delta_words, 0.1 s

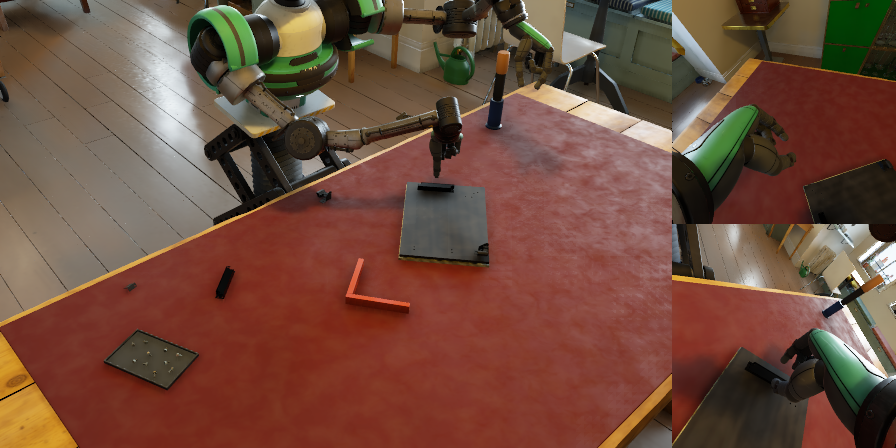R 251 881 1491, 1 100 -1, 14 1 99, 16, tips 15 25 125, 15 69 126, 7 44 74, -10 40 66, -22 39 59. L 447 654 1493, -14 91 -39, -99 -12 9, 11, tips 15 -29 125, 15 -65 126, 6 -44 74, -10 -40 67, -21 -39 60. Base. Camera 1720, 0 58 82, 100 0 0

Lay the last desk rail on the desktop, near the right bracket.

R left 21 down 1 near 15 tipnear 2 cw 4 tipright 1 open 1t500500500i500501500m500500500r500500500l500500500 L right 0t500500500i499500500m500500499r500500500l500500499 B500500500
